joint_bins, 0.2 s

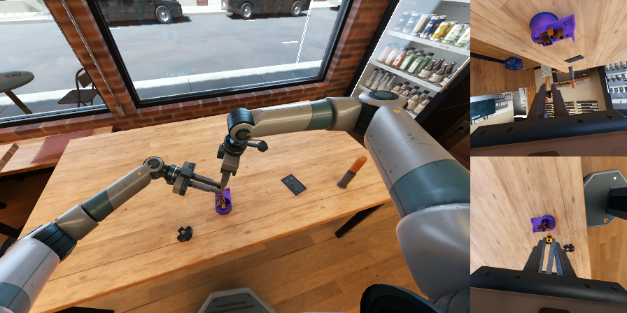R joints 85 27 -95 116 80 -73 14, 525 -20 246, 6 21 -98, -97 26 0, 29. L joints 41 34 -58 89 -61 63 -80, 531 6 180, -24 -91 -35, 97 -25 0, 16. Torso joints 813. Base. Camera 136 -9 778, 68 -9 -73, -13 -99 0

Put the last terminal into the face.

123 126 124 124 122 132 125 58 128 128 128 127 128 128 127 0 130 128 128 128
